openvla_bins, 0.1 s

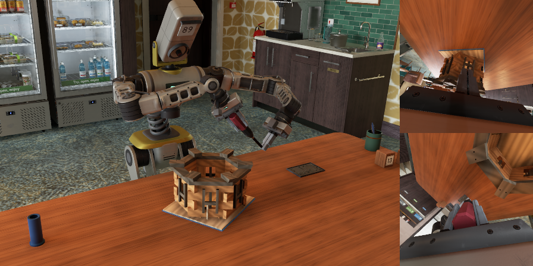R 157 -29 1629, 58 71 40, -81 50 31, 30. L 262 57 1749, -56 82 -7, 56 31 -77, 2. Base. Camera 827, 1 -94 -34

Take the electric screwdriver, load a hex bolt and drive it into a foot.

128 128 128 130 128 130 0 128 128 128 128 128 128 0 128 128 128
